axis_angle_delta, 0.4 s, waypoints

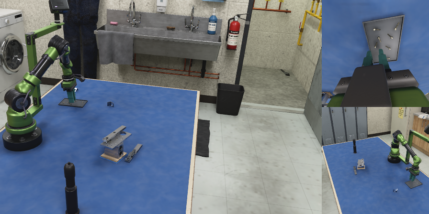R 66 440 38, 11 1 -99, -6 100 0, 22. Camera 770 -1210 832, -10 90 -42, 99 14 6

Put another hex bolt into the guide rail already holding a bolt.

position: 0.0 0.0 -1.0; rotation: -0.13 0.96 -0.25 0.1
